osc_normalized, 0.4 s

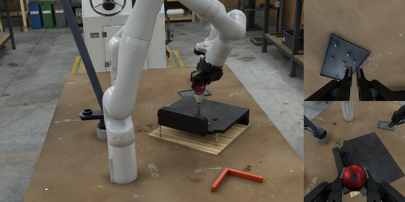R 367 -120 252, -28 51 -82, 88 47 0, 37. L 465 380 45, -24 -21 -95, 64 -77 0, 10. Camera 100 -1606 814, 5 92 -38, 100 -7 -4

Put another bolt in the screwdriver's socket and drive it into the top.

[0.004, 0.001, 0.072, 0.000, 0.000, 0.000, 0.36, 0.001, -0.007, -0.057, 0.001, 0.000, 0.016, 0.77]
